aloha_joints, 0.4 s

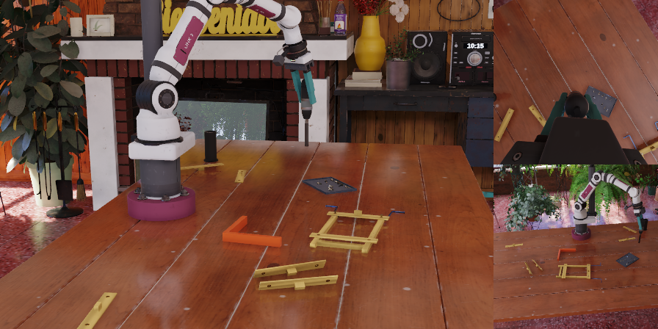R joints -52 28 84 -15 59 -18, 318 404 235, 19 25 -95, 81 -59 0, 33. Camera 556 -1611 514, -20 95 -23, 98 20 -1
[-0.900, 0.489, 1.459, -0.263, 1.023, -0.322, 0.41]

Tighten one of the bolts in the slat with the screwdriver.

[-0.752, 0.448, 1.553, -0.277, 0.953, -0.224, 0.01]
